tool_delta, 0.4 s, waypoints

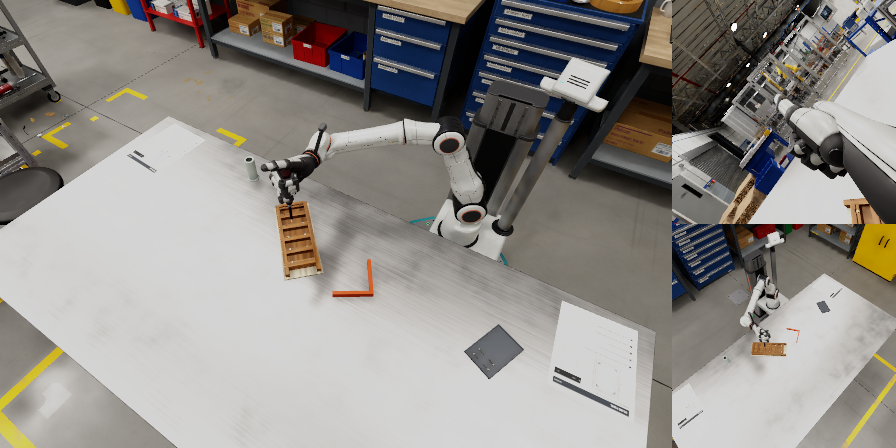R -131 791 733, 18 -2 -98, -98 -8 -18, 0, tips 91 136 113, 31 53 86, 7 51 77, -17 52 68, -39 55 87. Base. Camera 1847, 0 78 63, 100 0 0

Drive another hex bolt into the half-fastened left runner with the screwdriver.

R485524472496505501500t500500500i500503497m500503501r500501499l499502499 B500500500
